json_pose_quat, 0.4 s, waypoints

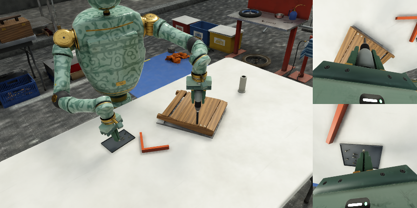R 507 -142 50, -1 14 -99, 56 -82 -12, 2. L 600 253 201, 0 0 -100, -50 -87 0, 36. Base. Camera 1468 -292 893, -77 30 -57, 40 92 -6
{"right": {"position": [0.507, -0.142, 0.050], "rotation": [0.068, -0.953, -0.295, -0.018], "gripper": 0.002}, "left": {"position": [0.600, 0.253, 0.201], "rotation": [0.000, 0.966, -0.259, 0.000], "gripper": 0.036}, "base": [0.000, 0.000, 0.000]}

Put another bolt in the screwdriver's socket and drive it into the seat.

{"right": {"position": [0.510, -0.113, 0.064], "rotation": [0.164, -0.983, 0.079, 0.017], "gripper": 0.000}, "left": {"position": [0.600, 0.253, 0.196], "rotation": [0.001, 0.966, -0.259, -0.001], "gripper": 0.026}}
